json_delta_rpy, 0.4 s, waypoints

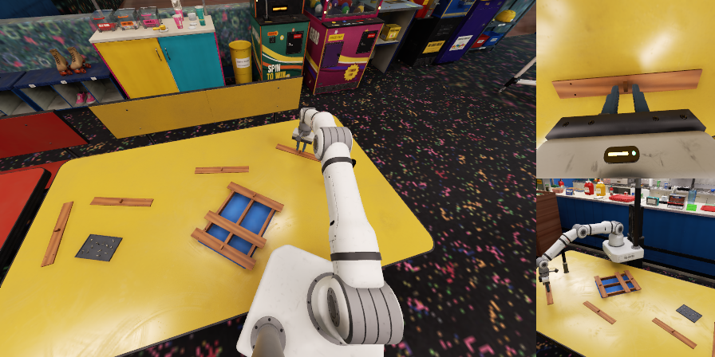R 740 284 38, 0 0 -100, 1 100 0, 24. Base. Head 22 55. Camera -9 178 785, 53 22 -82, 38 -92 0

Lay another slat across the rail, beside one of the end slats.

{"arm": {"position": {"x": 1.7, "y": -0.2, "z": -18.4}, "rotation": {"roll": 0.0, "pitch": -0.2, "yaw": -0.2}}, "base": {"forward": 0.1, "left": 0.0, "turn_left": 0.0}, "head": {"pan": -0.1, "tilt": 0.0}}
